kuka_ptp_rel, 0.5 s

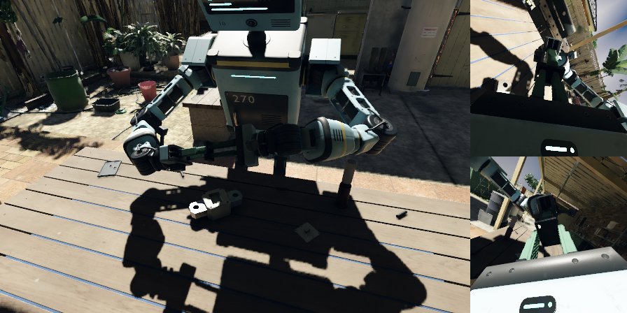R joints 76 34 -55 82 -19 59 -136, 534 -51 291, -11 97 24, 74 -8 67, 37. L joints 90 34 -66 98 -63 37 1, 533 -26 296, 10 -97 -24, -66 -24 71, 14. Torso joints 427. Base. Camera 1108 221 690, -79 -26 -55, -28 96 -4

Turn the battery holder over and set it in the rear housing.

R: GRIP(26.8)
L: PTP_REL {A1 0.12, A2 -1.00, A3 -0.48, A4 -0.52, A5 -0.52, A6 -0.46, A7 0.29}
L: GRIP(30.7)
